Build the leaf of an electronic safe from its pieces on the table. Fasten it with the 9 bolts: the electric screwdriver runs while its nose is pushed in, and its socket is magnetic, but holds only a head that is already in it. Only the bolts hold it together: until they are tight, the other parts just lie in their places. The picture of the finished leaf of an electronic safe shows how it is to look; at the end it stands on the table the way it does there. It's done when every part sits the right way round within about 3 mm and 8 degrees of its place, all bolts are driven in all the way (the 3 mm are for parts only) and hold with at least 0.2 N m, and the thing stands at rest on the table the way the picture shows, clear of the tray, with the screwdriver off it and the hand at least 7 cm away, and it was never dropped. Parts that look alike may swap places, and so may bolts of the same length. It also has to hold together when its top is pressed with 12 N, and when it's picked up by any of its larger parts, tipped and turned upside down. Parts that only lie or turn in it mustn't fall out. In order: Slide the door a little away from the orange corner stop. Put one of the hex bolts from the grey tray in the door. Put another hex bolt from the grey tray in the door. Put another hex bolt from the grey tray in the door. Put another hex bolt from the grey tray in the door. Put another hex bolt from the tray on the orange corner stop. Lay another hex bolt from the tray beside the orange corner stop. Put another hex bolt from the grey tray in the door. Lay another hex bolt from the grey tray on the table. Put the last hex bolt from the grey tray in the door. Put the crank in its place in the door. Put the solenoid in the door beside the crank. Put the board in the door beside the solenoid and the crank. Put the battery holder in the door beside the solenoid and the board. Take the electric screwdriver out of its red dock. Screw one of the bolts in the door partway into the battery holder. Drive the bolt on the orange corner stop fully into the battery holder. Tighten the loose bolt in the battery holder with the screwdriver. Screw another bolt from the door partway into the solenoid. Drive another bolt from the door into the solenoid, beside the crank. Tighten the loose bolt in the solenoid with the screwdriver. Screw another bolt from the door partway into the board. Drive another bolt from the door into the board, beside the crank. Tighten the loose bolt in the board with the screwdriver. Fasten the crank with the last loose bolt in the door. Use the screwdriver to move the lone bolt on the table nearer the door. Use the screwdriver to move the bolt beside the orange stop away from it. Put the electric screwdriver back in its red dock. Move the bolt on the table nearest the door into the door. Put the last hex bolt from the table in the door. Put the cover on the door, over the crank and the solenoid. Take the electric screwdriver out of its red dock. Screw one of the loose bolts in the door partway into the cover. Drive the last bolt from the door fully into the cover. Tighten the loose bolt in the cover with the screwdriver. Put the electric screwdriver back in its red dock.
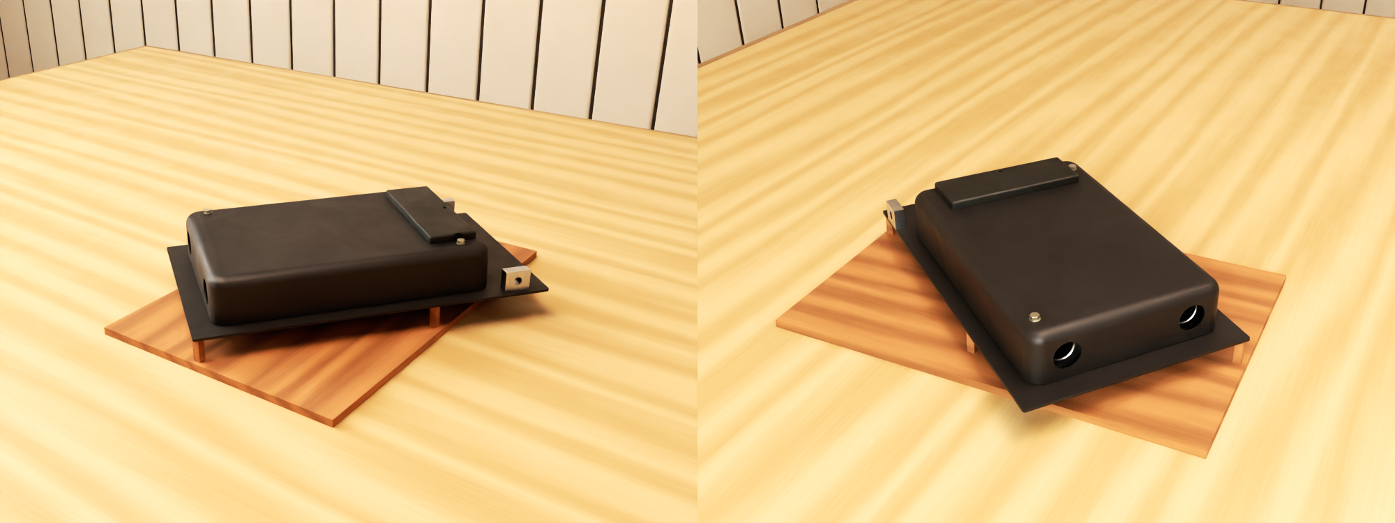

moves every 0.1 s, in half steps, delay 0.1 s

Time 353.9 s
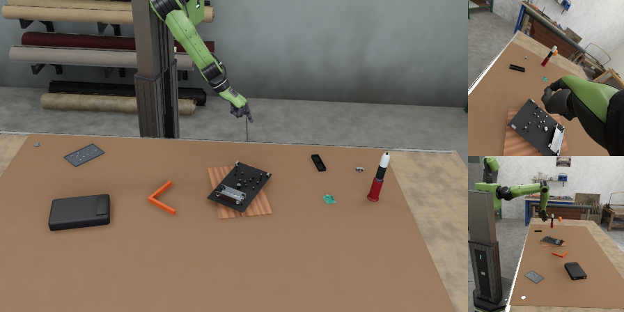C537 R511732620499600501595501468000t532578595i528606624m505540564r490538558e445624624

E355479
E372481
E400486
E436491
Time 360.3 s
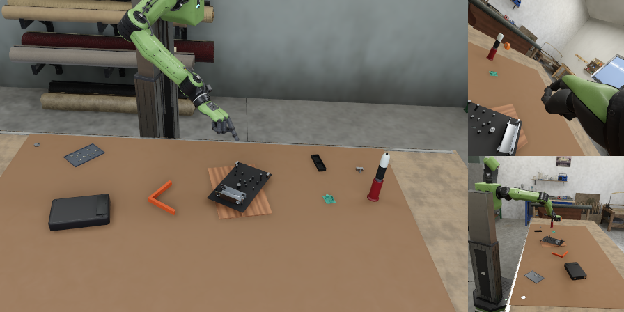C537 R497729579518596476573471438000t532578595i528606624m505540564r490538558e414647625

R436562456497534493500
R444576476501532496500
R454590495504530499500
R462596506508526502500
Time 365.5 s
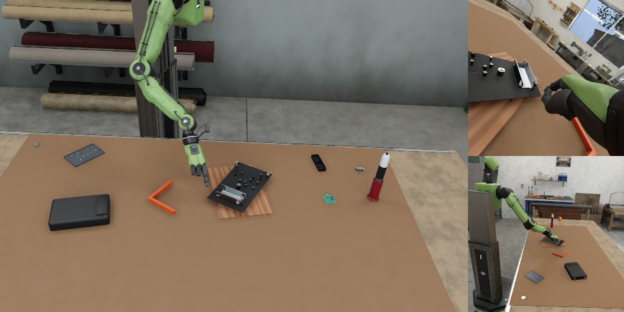C537 R477784587505599488534487407000t532578595i528606624m505540564r490538558e413704655

R488534498498486500500
R488534498498488500500
R490532500498490500500
R494528501500492500500
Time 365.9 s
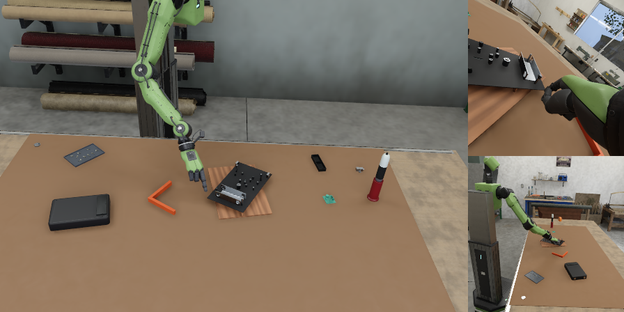C537 R475791586506599488542486410000t532578595i528606624m505540564r490538558e415706656

R496524499
R498520498500496500500
R498516500
R498510500
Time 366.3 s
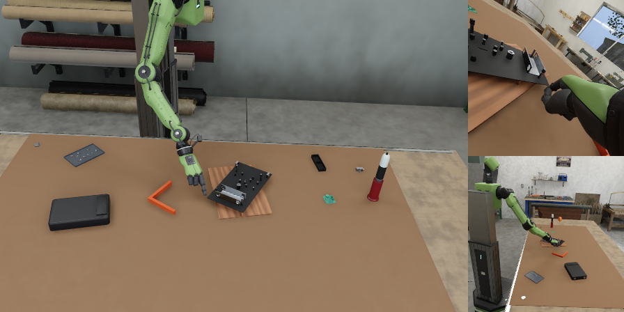C537 R474796586507599488545486412000t532578595i528606624m505540564r490538558e419708658

hold
hold
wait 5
R502500498
R507500497498498500500
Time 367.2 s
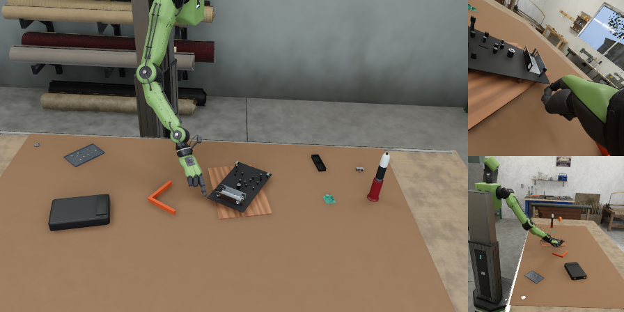C537 R474797586507599488545486412000t532578595i528606624m505540564r490538558e419709658

R513500495
R518500491498500498500
R524500484498504500500
R529500479500506500500
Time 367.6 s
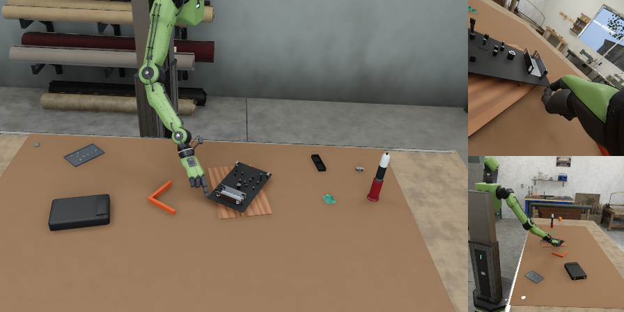C537 R476797585508599487545485412000t532578595i528606624m505540564r490538558e422709658

R535498477500506500500i500504497
R543498472498506500500i502507496
R549496469500506500500i503510494
R553496470500506500500i504511494
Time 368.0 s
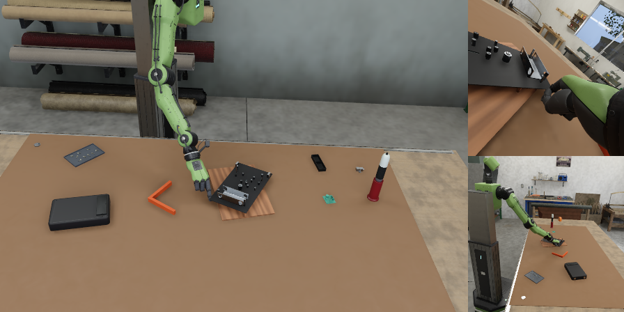C537 R482798580506599487541485410000t532578595i526601626m505540564r490538558e433710656

R555492472502508500500i505512493
R558490477506510499500i505513494
R560488488508512500500i506513494
R562480496508510500500i506513494
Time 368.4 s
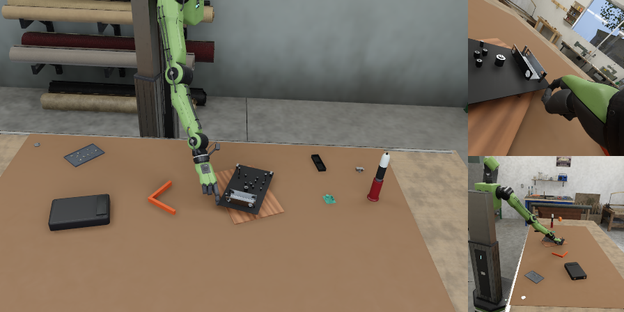C537 R490797575505599490533488406000t532578595i525604622m505540564r490538558e451705653

R557478502506506499500i507511495
R544480503i507511495e540478494
R524486501i507505498
R512492500498498498500
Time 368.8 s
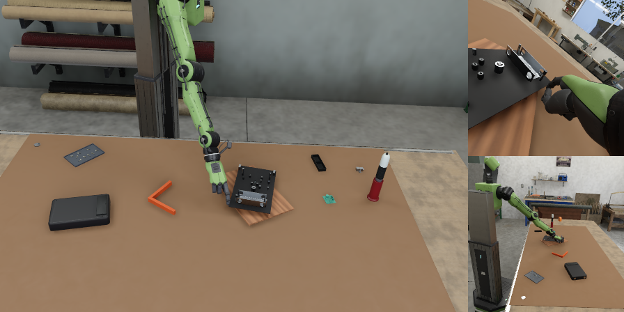C537 R499794576505600494529493404000t532578595i528615618m505540564r490538558e462700651

Ri505500500
Ri504500501
hold
hold
